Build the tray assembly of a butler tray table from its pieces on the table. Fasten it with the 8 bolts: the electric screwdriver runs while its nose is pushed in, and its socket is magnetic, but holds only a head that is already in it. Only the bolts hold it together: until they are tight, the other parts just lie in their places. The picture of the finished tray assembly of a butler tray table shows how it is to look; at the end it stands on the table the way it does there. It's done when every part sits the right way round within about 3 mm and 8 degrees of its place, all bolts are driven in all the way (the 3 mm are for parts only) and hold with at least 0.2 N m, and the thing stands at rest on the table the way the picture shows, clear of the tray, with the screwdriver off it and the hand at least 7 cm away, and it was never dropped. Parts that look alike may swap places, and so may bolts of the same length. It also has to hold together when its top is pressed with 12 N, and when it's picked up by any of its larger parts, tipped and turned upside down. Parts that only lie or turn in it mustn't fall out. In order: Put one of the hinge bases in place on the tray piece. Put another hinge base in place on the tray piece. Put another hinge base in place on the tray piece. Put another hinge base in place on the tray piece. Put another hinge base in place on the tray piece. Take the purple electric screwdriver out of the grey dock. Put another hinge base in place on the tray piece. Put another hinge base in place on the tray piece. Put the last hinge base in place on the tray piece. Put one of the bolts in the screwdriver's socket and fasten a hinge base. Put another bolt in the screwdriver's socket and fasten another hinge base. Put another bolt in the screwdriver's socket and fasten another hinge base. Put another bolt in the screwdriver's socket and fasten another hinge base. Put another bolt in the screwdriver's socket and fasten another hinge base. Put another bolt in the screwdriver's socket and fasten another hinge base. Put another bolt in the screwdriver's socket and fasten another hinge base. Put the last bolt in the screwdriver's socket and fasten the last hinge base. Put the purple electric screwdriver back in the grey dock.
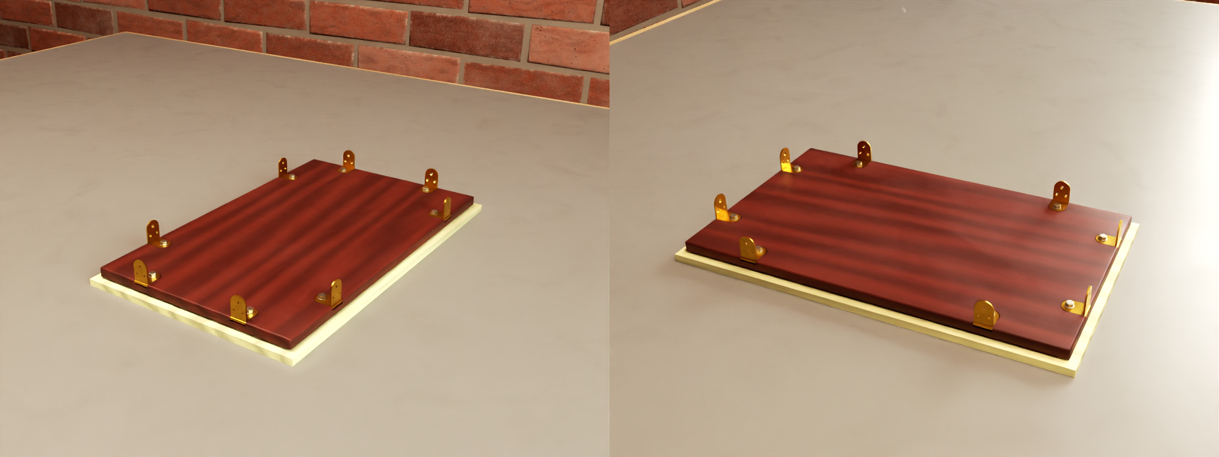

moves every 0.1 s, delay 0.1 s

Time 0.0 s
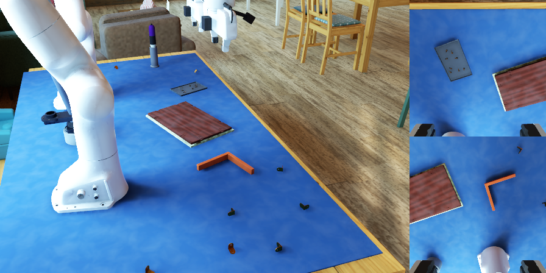C529 R510595559500600500529500404080e405526503 L491613683500600500529500404080e377525678

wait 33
L500500501500500500460
R503503500 L501502504500500500460
R508506501500499500460 L503504509500500500460
R514515502500496500460 L508510517500502500500
R519523503500493500460 L513516525500504500460
R527532503500489500460 L515523535500506500460
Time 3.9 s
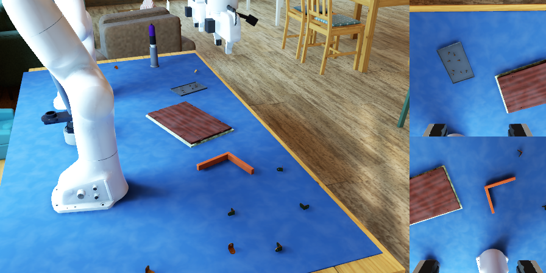C529 R513598559500600500532500405066e408525504 L493615687500600500527500404050e379525679

R533536503500485500460 L517526541500507500500
R534540502500484500469 L517529544500508500500
R532541500500483499500 L517530544500508499500
R532541496501483499500 L513530545500508499500
R531543493501484499500 L508529546500508499500
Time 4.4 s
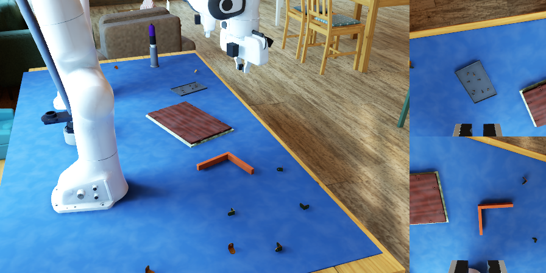C529 R529617560499600499556500417010e428525512 L502629708500600500514500401010e395529685

R530544490500484499500 L503528546500508499500
R527544488500483499500 L499527545501508500500
R526543484500483499500 L494529545501508500500
R525543481501484499500 L490531545500508499500
R523543478501484499500 L486532545500508499500
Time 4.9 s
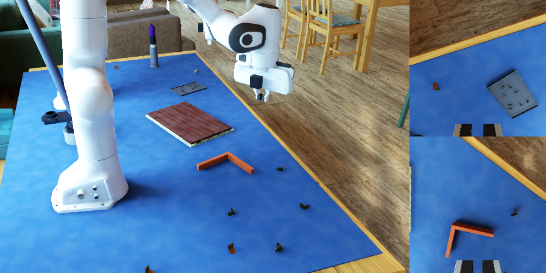C529 R543638555499600500577500437008e449530518 L504643730499600500499500400010e407536694

R522542476500484499500 L484529543500508499500
R519540473500484499500 L482527541501508500500
R516539471500484499500 L480525540501507500500
R514539471500484500500 L482523533500506499500
R512540476500485500500 L485519527500504499500
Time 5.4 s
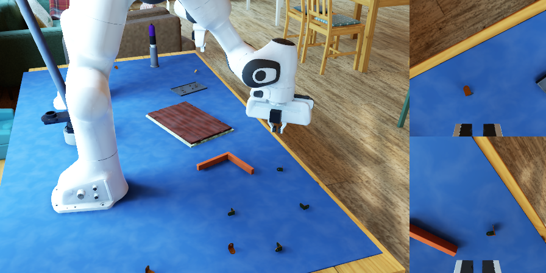C529 R555661543500600500593500463008e466539519 L496659753499600500483500401010e412542704

R510536481501489499500 L491516517
R507531487501493499500 L496513510500501500500
R504523493500497499500 L499509504
R501517497 L500505500
R500508499
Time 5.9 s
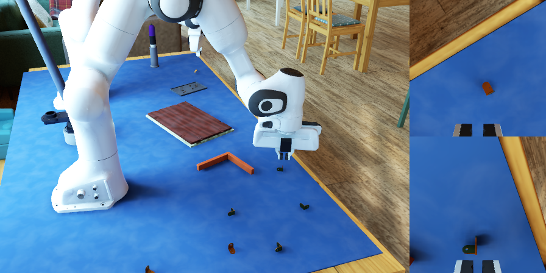C529 R560680532499600500599501484008e478549517 L490668764500600500477500403010e414546710

R500503499500500500500
R500500500
hold
hold
hold
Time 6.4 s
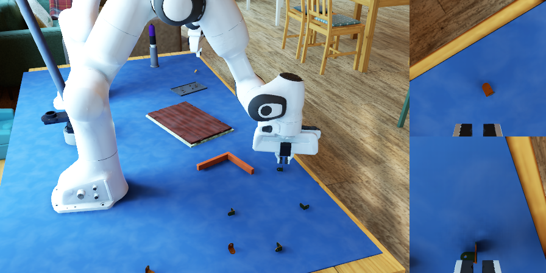C529 R560683532500600500599500484008e479551517 L490669764500600500478500403010e414546710

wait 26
R500500502
R499501504
R499503504
R500506502
R500507500500501500500
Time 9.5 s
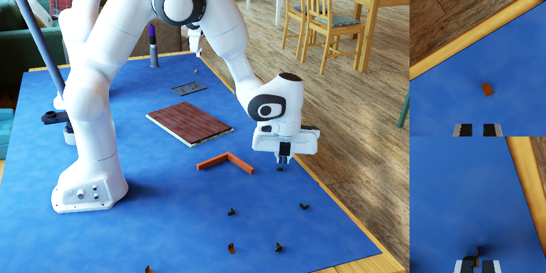C529 R560684533500600500599500484008e479551517 L490669764500600500478500403010e414546710

R499508499
R499506498
R500504496
R500501496
R499501496
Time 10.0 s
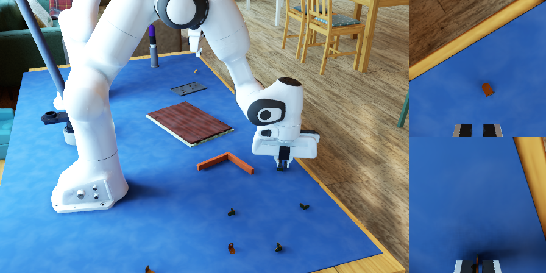C529 R559687532500600500599500484008e481553517 L490669764500600500478500403010e414546710

R498501496
R499500495
R500500495
R500500495
R499500495
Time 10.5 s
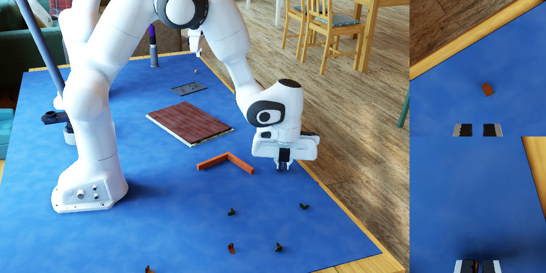C529 R559687530500600500599500484008e481552516 L490669764500600500478500403010e414546710

R499499494
R499500495
R499501496
hold
hold
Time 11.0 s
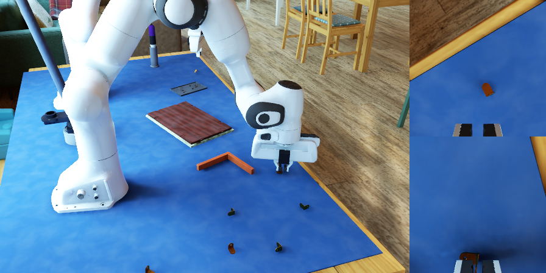C529 R559687527500600500599500484008e481552515 L490669764500600500478500403010e414546710

R500500500500500500492
hold
hold
hold
hold
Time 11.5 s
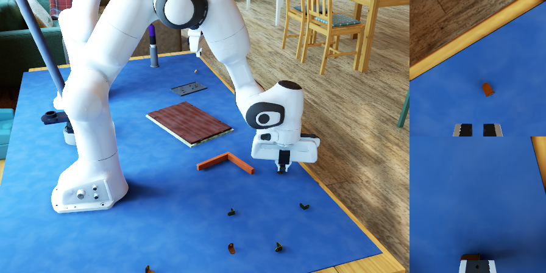C529 R559687527500600500599500484000e481552515 L490669764500600500478500403010e414546710

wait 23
R500496500 L499499499
R500492499 L499498496
R499484501 L499500490500501500500
R495477505500502500500 L498506482500503500500
R489472516500506500500 L497512478500504500500
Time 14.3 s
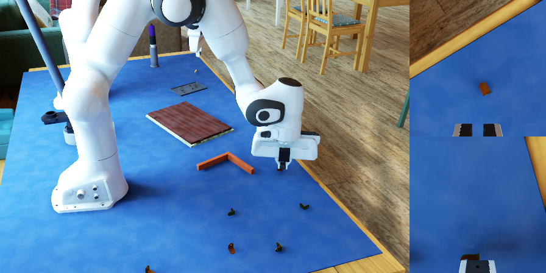C529 R558684527499600500599500483000e479550515 L490669762500600500477500403010e414545709

R480474528499510502500 L497518476501505500500
R475481537499512502500 L498522481500505500500
R472488540499513502500 L499524487500504500500
R470495540499513502500 L499520495500502500500
R469498542498513502500 L500514498
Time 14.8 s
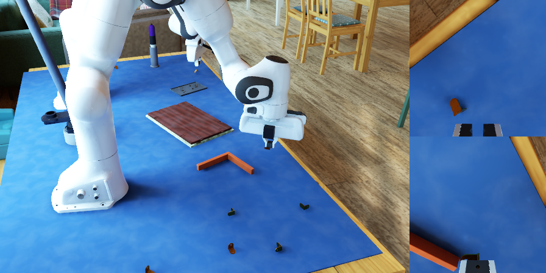C529 R548672542498600499594502466000e468541520 L488678751500600500469500405010e417547708

R470500541498513502500 L500508501
R471499540499513502500 L500504500
R472499539499513502500 L500502500
R472497542499513501500
R472497543498513501500
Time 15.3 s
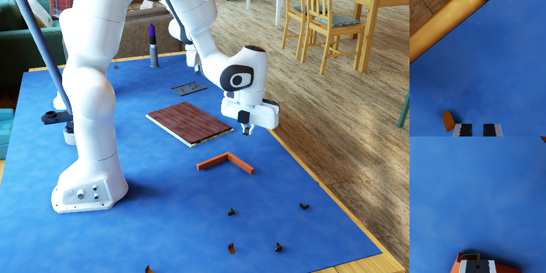C529 R532672564495600497582503443000e461538528 L488683751500600500469500405010e419550709

R471498542498513501500
R471504541499512502500
R473509539499512501500
R477516532499510501500
R482520522499506501500
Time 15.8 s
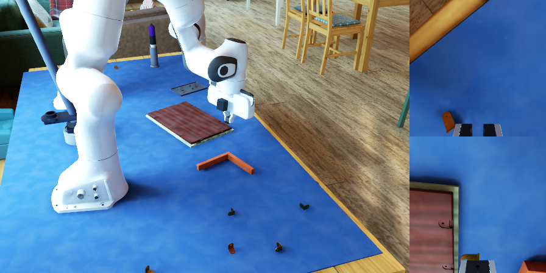C529 R517673586492600496565502424000e457539537 L488683751500600500469500405010e419550709

R490520511500503501500
R497516504
R502511500
R502507500
hold
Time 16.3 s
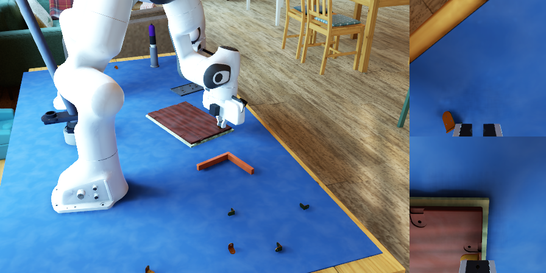C529 R513681593491599496560502420000e460544543 L488683751500600500469500405010e419550709

hold
hold
R500500500
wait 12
R500501500501500499500 L500503500
R500503499502500497500 L499506501
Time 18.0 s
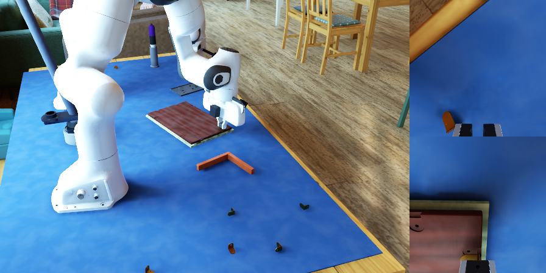C529 R513682593491599496560502420000e461545543 L488683751500600500469500405010e419550709

R500504499 L499508501
R501504500 L499507502
R502502500501500499500 L499506503
R502501500 L497504505
R501501500501500498500 L497501506
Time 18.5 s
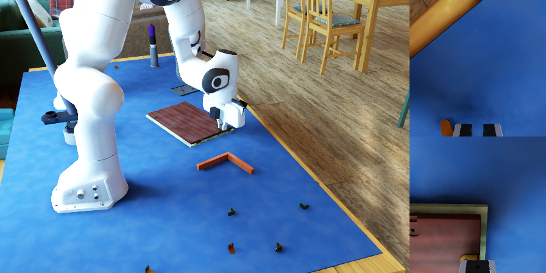C529 R513684593494600498560502420000e461545543 L488686752500600500469500405010e420552711

R501501501501500497500 L497498506
R500501500503500496500 L498497506
R500501500504500496500 L498497507
R499501500503500496500 L497498506
R499501500502500497500 L497499507
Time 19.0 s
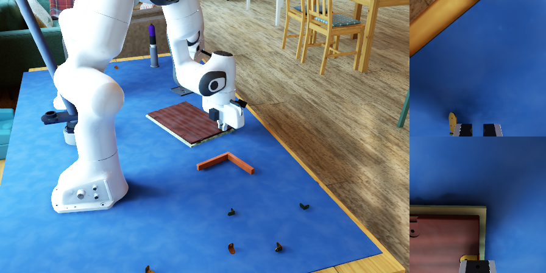C529 R513684593500600503560502420000e461545543 L486685756500600500469500405010e419552712

L497499506
L497497505
L498496504
L499495504
L504495508
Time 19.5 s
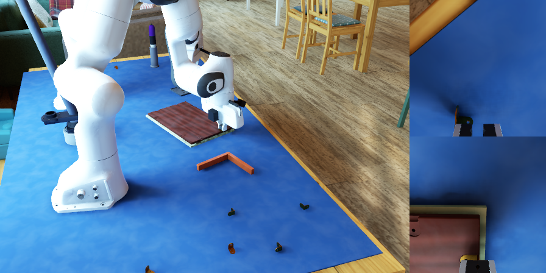C529 R513684593502600504560502420000e460545543 L485684758500600500469500405010e418551713

L510495513
L510497511
hold
L501500501
hold
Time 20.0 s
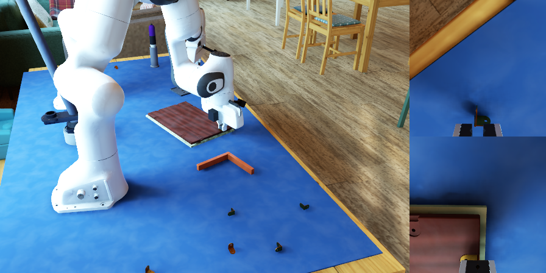C529 R513684593502600504560502420000e460545543 L488683762500600500469500405010e419552714

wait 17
L500500500500501500500
L501502500500503500500
L502505500500506500500
L501507501500506500500
L498508501
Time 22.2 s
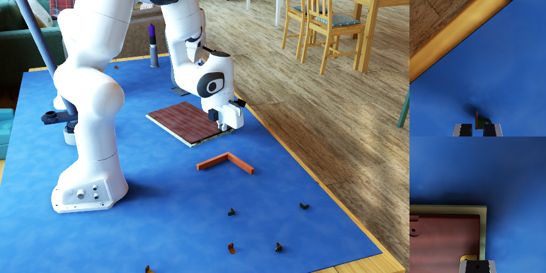C529 R513684593502600504560502420000e460545543 L489683762500600500466500406010e419553715

L497507501
L497505501
L497502501
L496501501
L497501501
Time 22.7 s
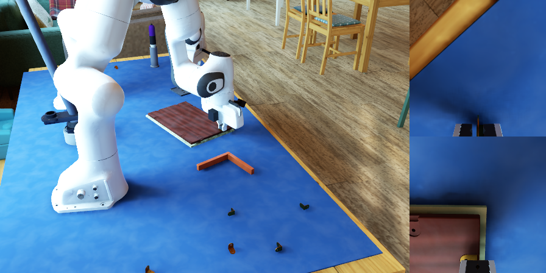C529 R513684593502600504560502420000e460545543 L488686763500600500462500408010e420555716

L496501501
L496501501
L495501502
L495501502
L494501502
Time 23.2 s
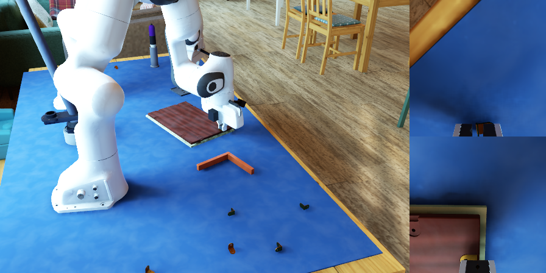C529 R513684593502600504560502420000e460545543 L485687764500600500462500408010e419554716

L496500502
L497500502
L498500501
hold
hold
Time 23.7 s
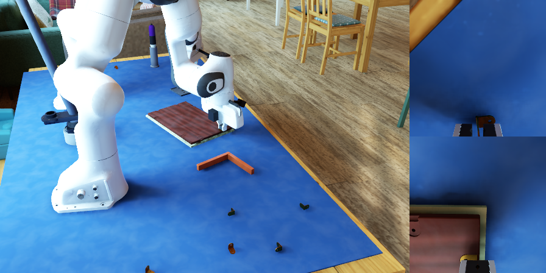C529 R513684593502600504560502420000e460545543 L483687765500600500462500408010e418554717

L500500500500500500490
hold
hold
hold
hold
hold
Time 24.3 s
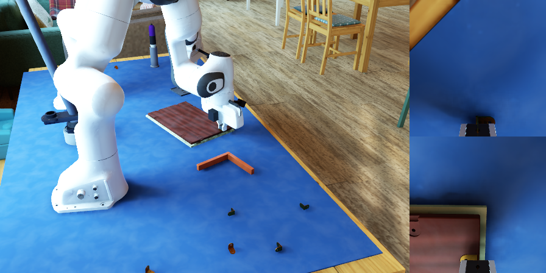C529 R513684593502600504560502420000e460545543 L483687765500600500462500408000e418554717

hold
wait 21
R500501500500500500514
R500501500500500500509
hold
R500500501
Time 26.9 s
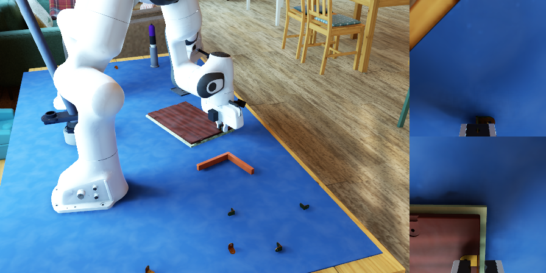C529 R513684593502600504560502420013e460545543 L483687765500600500462500408000e418554717

hold
R500496500 L501496500
R500491499 L501491500
R502482496500499500500 L502482496500499500500
R503474491500497500500 L501474490500498501500
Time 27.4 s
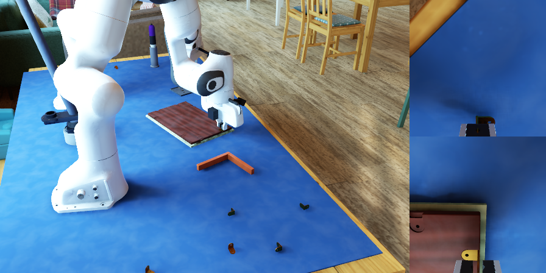C529 R513682592502600504561502420009e459544543 L483685765500600500462500407000e417553716

R506473478500493500500 L500470478500494500500
R508478461499489500500 L495475464499489501500
R510487448499487500500 L493484452499487501500
R510493445499486500500 L492491449499486501500
R511499444499486500500 L493497447499486501500
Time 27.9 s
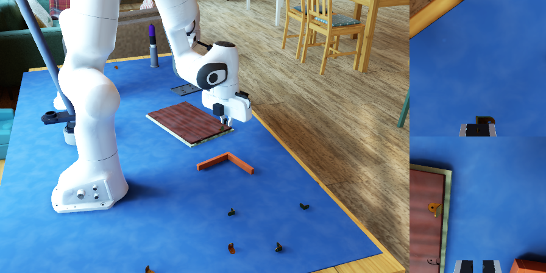C529 R517671574502600504574501433009e454535530 L481673747500600499479499402000e411542706

R512500446499486500500 L494499448499487501500
R511502446499487500500 L494498447499487502500
R510502446499487500500 L493497447499486502500
R510502445499487500500 L493497445499486501500
R510502445499486500500 L491499445499487501500
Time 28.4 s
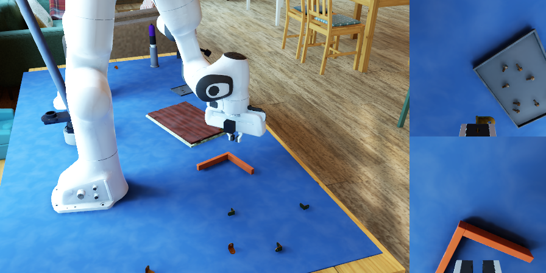C529 R522671548502600504588500452009e454533519 L478671722499600498503498400000e406535694

R511501446499486500500 L490500445499487502500
R511500446498486500500 L491500447499487502500
R511500446498487500500 L492499448499486501500
R510501446499487500500 L493498448499486501500
R510501446499486500500 L494498445499487501500
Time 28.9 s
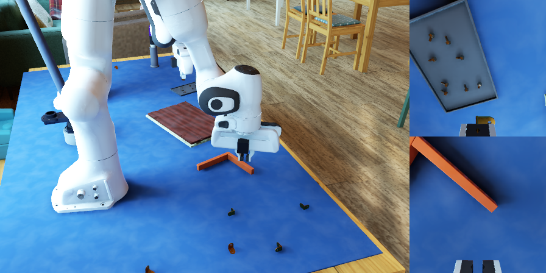C529 R527671518501600502597500478009e455532510 L473671693497600497529498404000e402532684

R511500444499486500500 L495498442499487502500
R511501444499487500500 L494502444499487502500
R512502444499487499500 L494508449500487501500
R512502445499486500500e511507485 L495516459499490501500
R513502445499486500500 L496521470499493501500
